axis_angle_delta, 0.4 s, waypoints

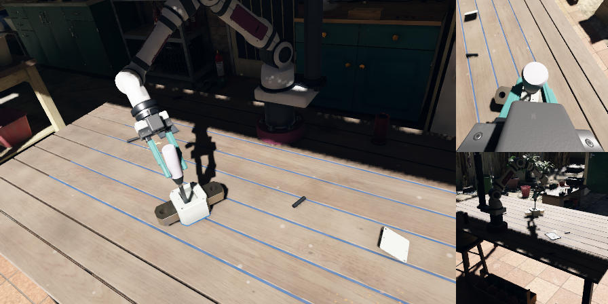R 472 -44 173, 26 59 -77, 91 -42 -1, 33. Camera 872 454 650, -63 -51 -59, -54 83 -14

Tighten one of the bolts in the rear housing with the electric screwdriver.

position: 0.0 0.0 -1.2; rotation: -0.93 -0.33 0.14 0.2; gripper: 0.0
